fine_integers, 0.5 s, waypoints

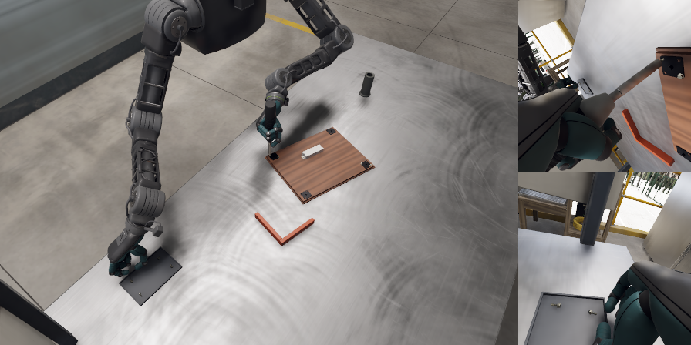R 381 -725 19, 25 -8 -97, -33 -94 0, 6, tips 17 32 106, 18 63 108, 6 44 74, -10 40 66. L 414 -161 135, 92 -31 -24, 38 86 33, 0, tips 37 -65 102, 20 -35 72, 5 -34 71, -9 -30 68. Base. Camera 936 -801 962, -45 47 -76, 72 69 0
38130,-72544,1898,30330,-5145,4029,648,1741,3168,10632,1807,6272,10762,601,4362,7435,-981,4030,6589,41436,-16122,13453,6016,17146,142,0,3710,-6513,10220,1954,-3472,7182,532,-3437,7116,-890,-2992,6751,0,0,0

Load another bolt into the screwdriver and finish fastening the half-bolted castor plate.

38174,-72527,1911,30331,-5114,4051,605,1743,3163,10634,1769,6210,10753,578,4387,7367,-985,4048,6510,41437,-16026,13218,5959,17171,74,0,3409,-7215,9719,2173,-4321,5589,616,-4420,5257,-970,-4198,4752,-43,-6,2
